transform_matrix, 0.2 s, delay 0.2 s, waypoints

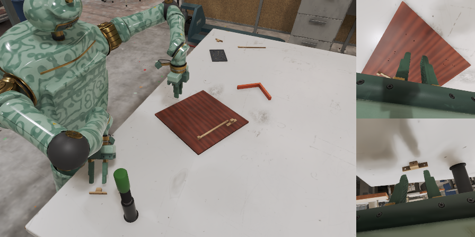R 353 -208 44, 31 -64 -70, 90 44 0, 33. L 427 271 122, 1 0 -100, 0 100 0, 22. Base. Camera 821 -532 792, -32 66 -68, 90 44 0
right matrix: -0.309 0.899 0.310 0.353 0.632 0.438 -0.639 -0.208 -0.711 -0.002 -0.704 0.044; gripper: 0.033
left matrix: -1.000 -0.004 0.006 0.427 -0.004 1.000 -0.005 0.271 -0.006 -0.005 -1.000 0.122; gripper: 0.022
base: 0.000 0.000 0.000

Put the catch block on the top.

right matrix: -0.300 0.903 0.308 0.353 0.642 0.430 -0.635 -0.209 -0.706 0.008 -0.709 0.041
left matrix: -1.000 -0.011 0.005 0.427 -0.011 1.000 -0.002 0.271 -0.005 -0.002 -1.000 0.122
